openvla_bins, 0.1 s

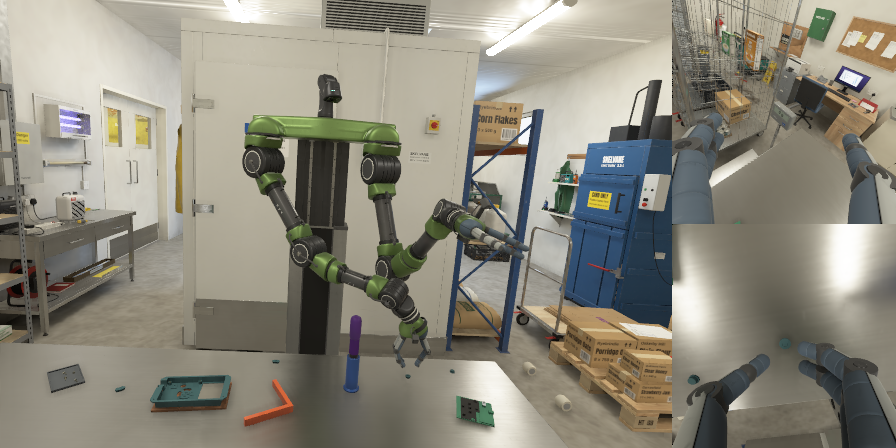R 238 442 1166, -6 98 17, -100 -6 2, 30, tips 0 -24 145, 12 23 146, -12 23 146. L 421 61 875, 60 45 -66, -69 -12 -71, 126, tips 0 75 146, 12 -74 147, -12 -74 147. Base. Camera 1433, 6 -98 -17

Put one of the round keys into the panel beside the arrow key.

128 129 128 128 128 128 61 128 128 128 128 128 128 128 127 128 128 128 128 128 128 128 255 128 128 128 128 128 128 128 128 128 128 128 128
